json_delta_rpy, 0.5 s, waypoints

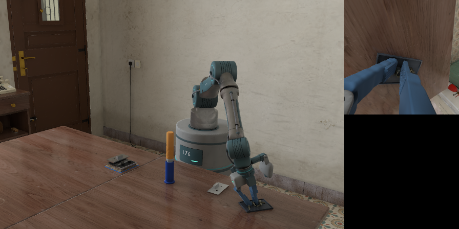R 454 487 774, -25 21 -95, -72 61 33, 12. Base. Camera 1752 979 1505, -79 -55 -27, -57 82 1

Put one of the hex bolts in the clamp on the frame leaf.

{"arm": {"position": {"x": 10.7, "y": -20.3, "z": 46.8}, "rotation": {"roll": -2.0, "pitch": 1.3, "yaw": -4.4}, "grip": 0.09}, "base": {"forward": 0.0, "left": 0.1, "turn_left": 0.0}}
